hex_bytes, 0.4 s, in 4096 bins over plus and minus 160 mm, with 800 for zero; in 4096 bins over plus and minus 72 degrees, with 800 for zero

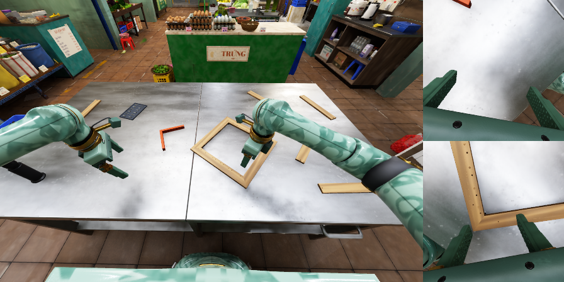R 140 443 297, -7 100 4, 58 1 81, 70. L -318 425 265, 18 98 10, 49 0 -87, 110. Base. Head 1 50. Camera 559, 0 76 65, 100 0 0

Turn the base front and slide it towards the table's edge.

BAA66D89B7F47AA8415D1800800800800800800000800800800800800
